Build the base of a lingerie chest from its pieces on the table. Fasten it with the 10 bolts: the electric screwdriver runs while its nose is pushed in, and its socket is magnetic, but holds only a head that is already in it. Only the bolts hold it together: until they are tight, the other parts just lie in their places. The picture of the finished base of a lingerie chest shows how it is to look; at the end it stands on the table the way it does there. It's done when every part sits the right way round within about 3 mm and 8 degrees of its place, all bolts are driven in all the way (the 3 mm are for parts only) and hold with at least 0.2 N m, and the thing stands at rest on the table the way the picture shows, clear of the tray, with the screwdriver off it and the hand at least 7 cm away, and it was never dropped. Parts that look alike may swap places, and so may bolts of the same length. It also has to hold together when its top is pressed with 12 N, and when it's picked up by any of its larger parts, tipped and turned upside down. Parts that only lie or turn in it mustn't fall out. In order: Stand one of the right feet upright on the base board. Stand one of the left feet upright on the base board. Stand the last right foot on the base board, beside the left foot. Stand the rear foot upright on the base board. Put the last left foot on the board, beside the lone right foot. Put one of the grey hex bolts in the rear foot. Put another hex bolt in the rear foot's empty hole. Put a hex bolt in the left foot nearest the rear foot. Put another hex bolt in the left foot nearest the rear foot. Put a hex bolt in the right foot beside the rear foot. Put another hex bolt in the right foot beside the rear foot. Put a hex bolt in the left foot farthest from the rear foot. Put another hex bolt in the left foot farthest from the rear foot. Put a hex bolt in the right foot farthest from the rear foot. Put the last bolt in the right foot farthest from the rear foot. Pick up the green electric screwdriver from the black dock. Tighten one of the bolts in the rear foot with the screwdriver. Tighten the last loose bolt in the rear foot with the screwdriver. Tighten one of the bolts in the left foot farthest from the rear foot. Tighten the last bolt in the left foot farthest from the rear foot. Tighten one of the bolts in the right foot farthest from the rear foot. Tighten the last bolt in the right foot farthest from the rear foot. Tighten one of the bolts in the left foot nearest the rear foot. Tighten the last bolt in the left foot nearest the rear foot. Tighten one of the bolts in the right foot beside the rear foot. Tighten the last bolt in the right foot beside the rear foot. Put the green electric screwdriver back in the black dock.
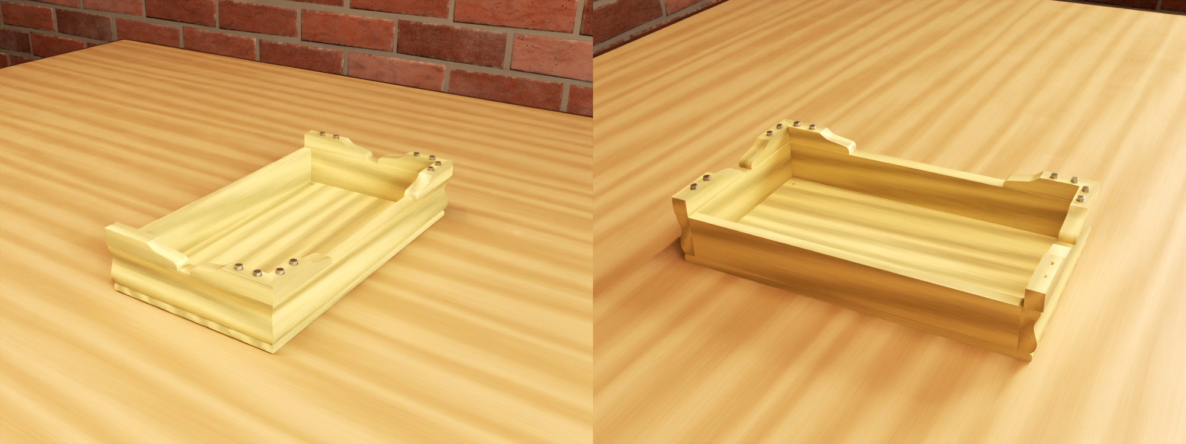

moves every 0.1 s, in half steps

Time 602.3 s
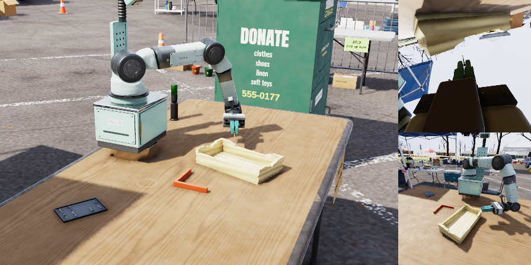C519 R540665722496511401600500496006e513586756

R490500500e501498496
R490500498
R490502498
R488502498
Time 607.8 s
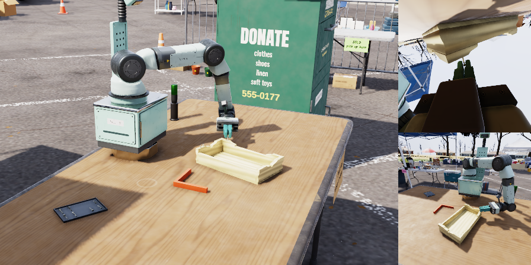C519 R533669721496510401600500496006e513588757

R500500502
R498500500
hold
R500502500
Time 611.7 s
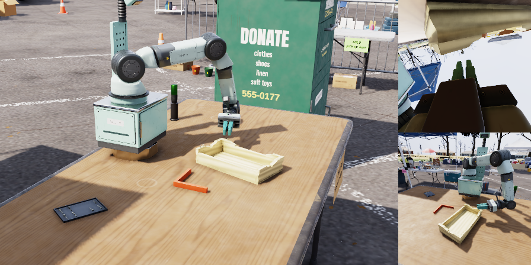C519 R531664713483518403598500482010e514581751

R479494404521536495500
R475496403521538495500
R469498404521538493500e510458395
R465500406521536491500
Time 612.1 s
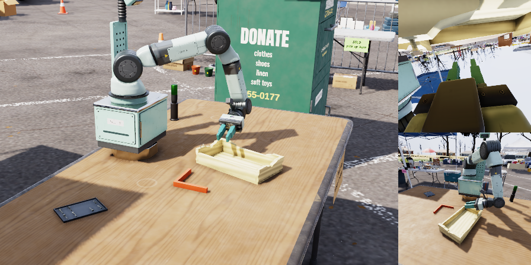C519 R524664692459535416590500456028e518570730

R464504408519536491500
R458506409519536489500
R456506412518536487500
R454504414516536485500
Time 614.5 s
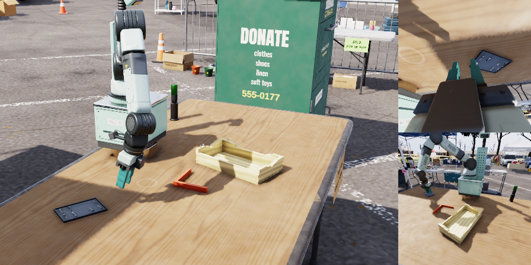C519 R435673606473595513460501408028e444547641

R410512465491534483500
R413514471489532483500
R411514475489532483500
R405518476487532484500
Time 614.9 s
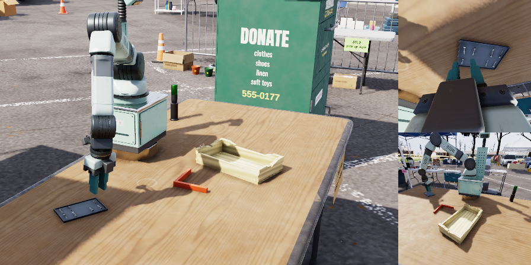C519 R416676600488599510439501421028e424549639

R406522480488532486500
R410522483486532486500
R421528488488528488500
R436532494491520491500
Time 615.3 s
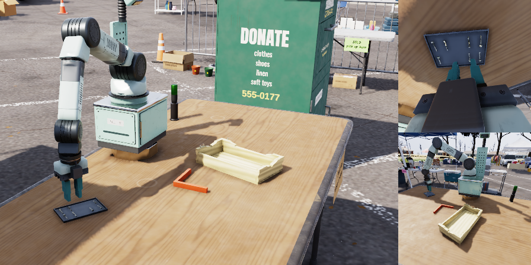C519 R399681597498600503424500435028e404554640

R465524497493510495500
R486510498
R498502500500502500500
hold
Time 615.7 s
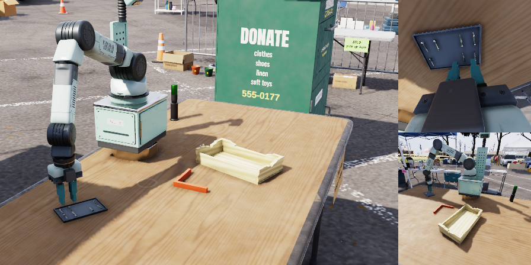C519 R394684597500600500421501439028e399556640

hold
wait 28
R500502500500500500483
R502508500
R502512500
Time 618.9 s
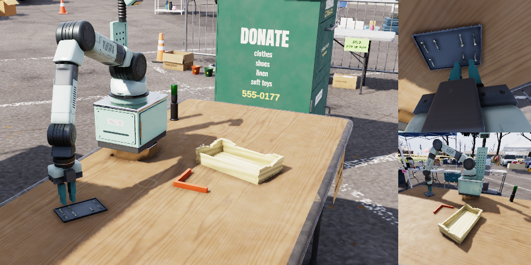C519 R395684597500600501421501439013e400557640

R500512500
R500510500500498500500
R500510500
R500512500
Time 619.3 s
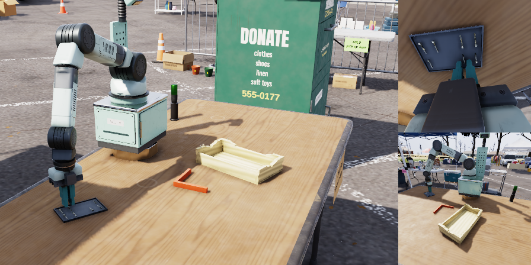C519 R395687597500600501421501438011e399559639

R500514500
R500512500
R500510500
R502510500
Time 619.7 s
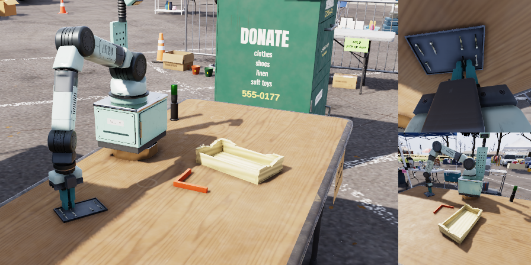C519 R395690597500600501421501438011e399561638

R502508500
R500508500
R500500500
hold
hold
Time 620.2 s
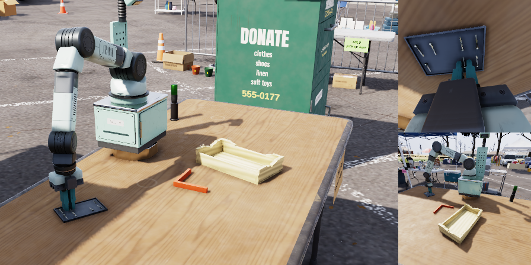C519 R395690597500600501421501438011e399561638

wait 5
R500500500500500500489
hold
hold
hold
hold
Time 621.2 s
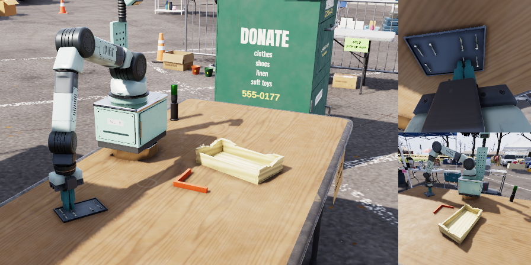C519 R395690597500600501421501438006e399561638

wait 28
R500496500
R504472501
R512446502502496502500
R525424506505490503500
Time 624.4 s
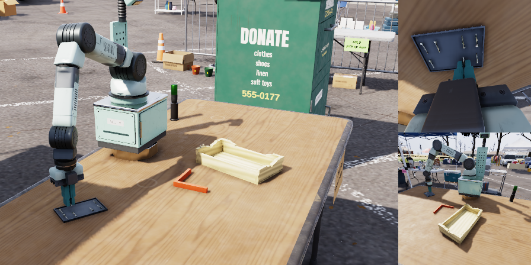C519 R396684597500600501422500437006e401556640

R540416510507486505500
R552418512509482509500
R565424514510478511500
R573434517510474513500
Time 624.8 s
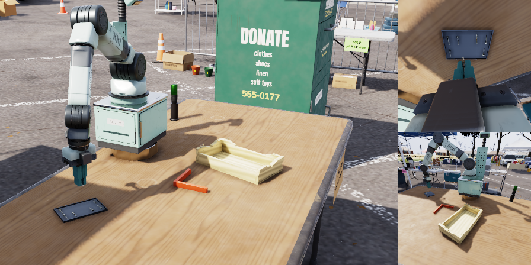C519 R407667600493600506431500428006e412543645

R578444522512472512500
R581452524512472514500
R585458525511470517500
R586468531511470517500
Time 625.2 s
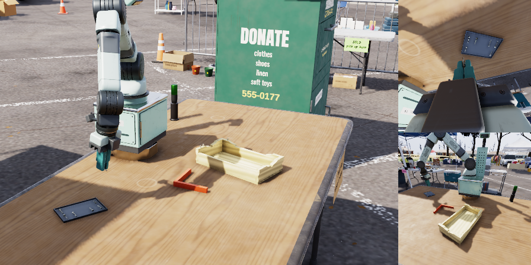C519 R425656604481597511448500414006e429535649

R588474535509470517500
R587482537509468517500
R587488539507468519500
R586490544507468519500
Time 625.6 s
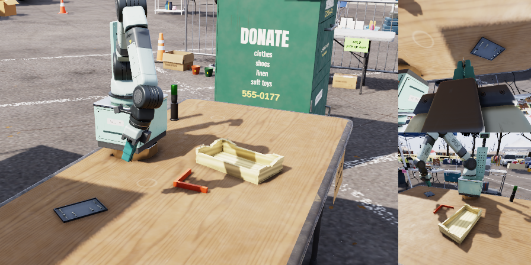C519 R444651612465593511470500404006e446532653

R584486546505470519500
R584486550503470518500e565498527
R583490554503468518500
R581490556501468520500
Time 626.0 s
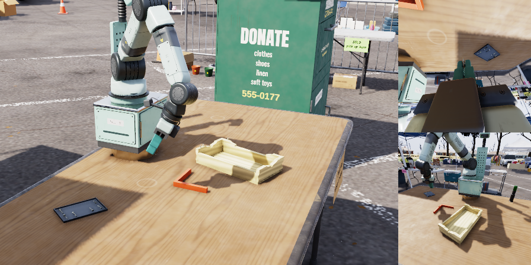C519 R460649621452588505491500400006e460532659

R579488555499468520500
R575490553499470518500
R574492558499470518500
R572492562497468519500
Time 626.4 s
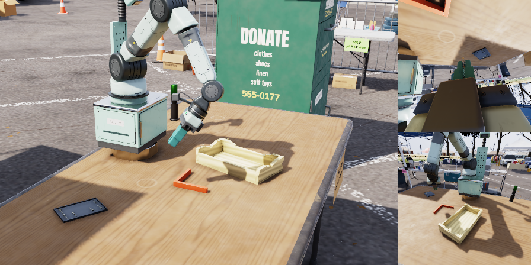C519 R479646635439578489517500402006e475534667

R572492564495468519500
R569494566493470519500
R569496568493468519500e560524548
R569498570493468517500
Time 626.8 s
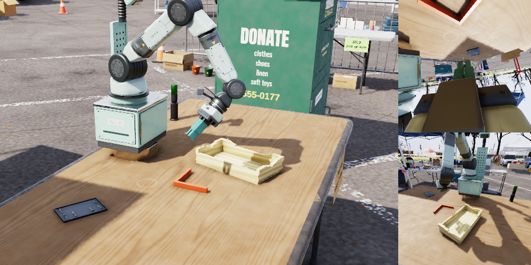C519 R495645650433568470541500409006e489537678

R565498567491468518500
R561500572489468518500
R562502575488468516500
R556502574488468514500
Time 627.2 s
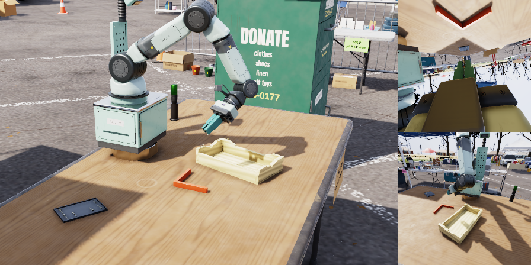C519 R509645665435556449561500421006e501544691

R557502580486466514500
R553506583484466515500
R549508584484468515500e538544575
R548508588484466513500
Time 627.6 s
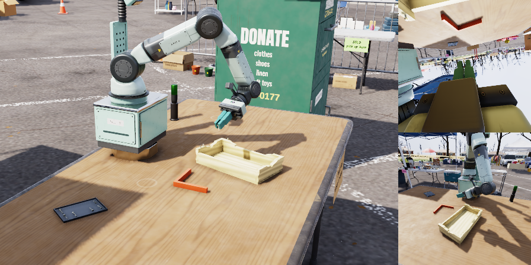C519 R521646683445543428579500439006e511553708

R546510586483466511500
R546514590481466509500
R542520589481466509500
R538526589481466507500
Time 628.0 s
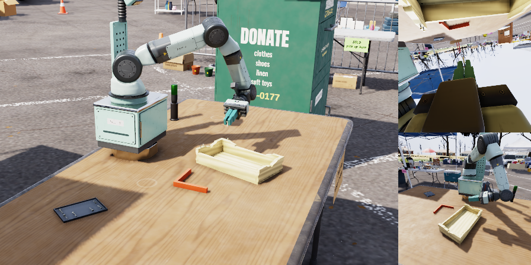C519 R530648699460530413591500458006e516564728

R534532590481466507500e497564614
R529542587481468505500e485570626
R526550579482470503500
R518554554488478502500e480572580
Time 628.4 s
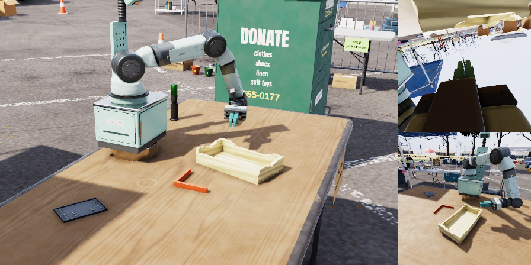C519 R538657720484514402599500484006e514580751

R509552531492486501500
R504534516
hold
hold
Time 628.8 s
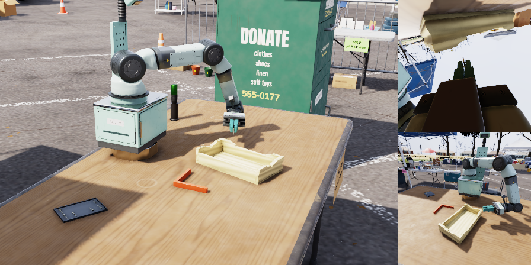C519 R539665725490510401599500490006e512588759

hold
hold
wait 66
R498502500
R494502499
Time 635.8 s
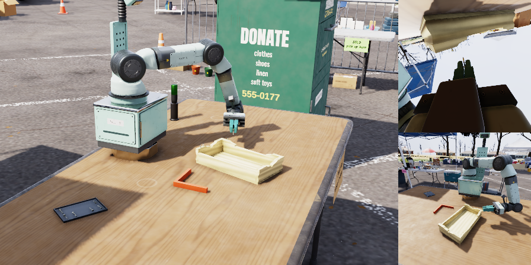C519 R539665725490510401599500490006e512588758

R490502498
R488504498
R490504500
R490504502
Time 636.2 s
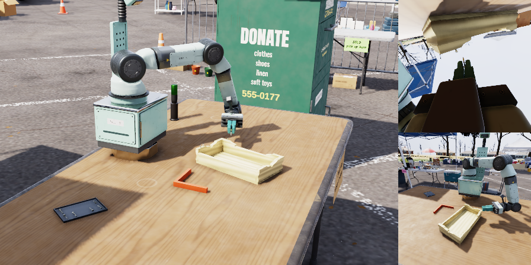C519 R536665724490510401599500490006e512588759

R490502500
R490502500
R490504500
R488504500
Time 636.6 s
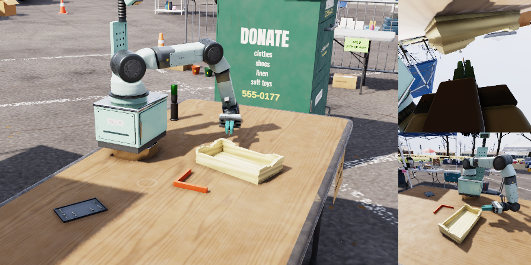C519 R534666724490510401599500490006e512587759

R488504500
R490504500
R490506500
R490506500
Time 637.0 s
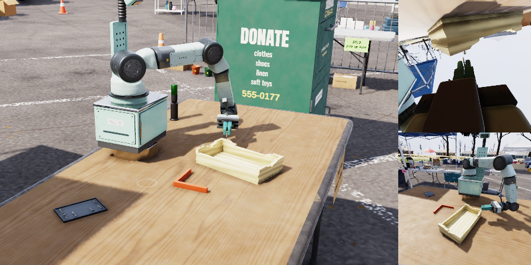C519 R532667724490510401599500490006e511587760

R490506500
R490508500
R492508499
R496510499
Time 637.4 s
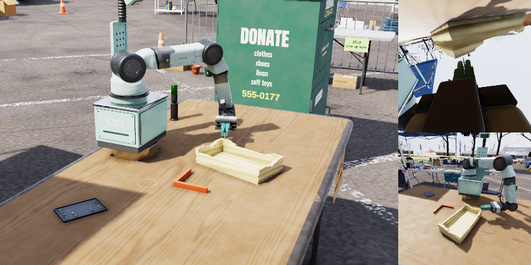C519 R530669724490510401599500490006e511588760

R498508500
R500504500
R500502500
R500502498
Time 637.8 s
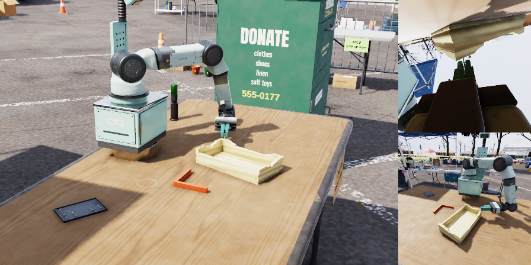C519 R530670724490510401599500490006e511589760

R500502500
hold
R498502502
R498502500
hold
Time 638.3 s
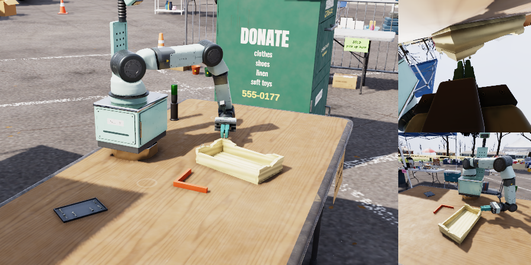C519 R529670724490510401599500490006e511590760

R500500498
hold
R502502500
hold
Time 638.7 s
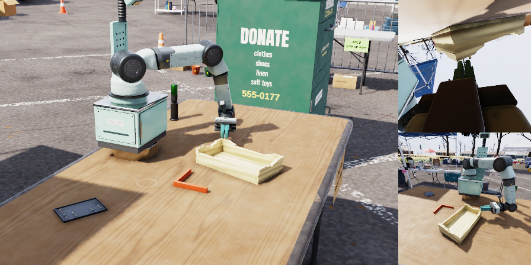C519 R530670724490510401599500490006e511590760

hold
hold
hold
R500502500
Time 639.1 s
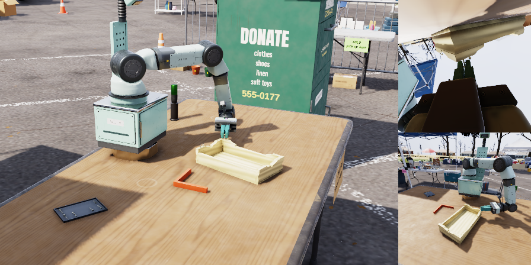C519 R530671724490510401599500490006e511590760

hold
R500504500
R500506500
R500506500
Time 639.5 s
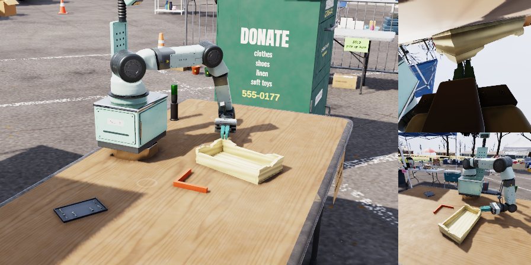C519 R530672724490510401599500490006e511591760

hold
hold
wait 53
R500500500500498500514
R500500500500498500504
